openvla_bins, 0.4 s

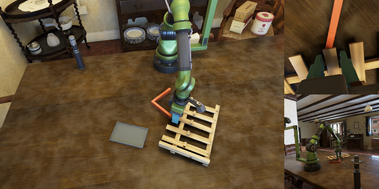R 156 101 872, 0 65 76, 43 -68 59, 34. Camera 1508, -4 -67 -74

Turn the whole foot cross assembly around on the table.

128 128 128 128 128 128 0
